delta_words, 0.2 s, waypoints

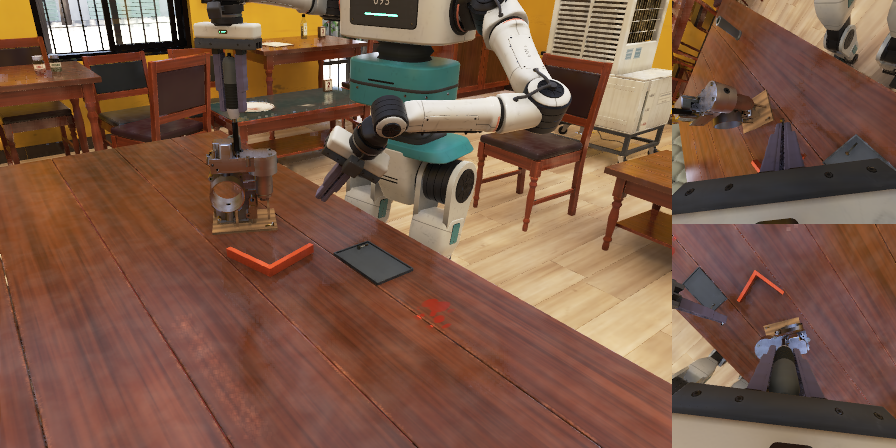R -220 264 1110, 0 100 -1, -98 0 21, 30. L -25 440 1044, -48 77 42, 86 51 3, 3. Base. Camera 553, 0 44 90, 100 -1 0

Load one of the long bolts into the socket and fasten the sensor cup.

R left 1 down 7 away 1 tipaway 0 close 30 L left 13 up 21 away 20 tipaway 14 ccw 9 tipleft 2 close 3 B500500500
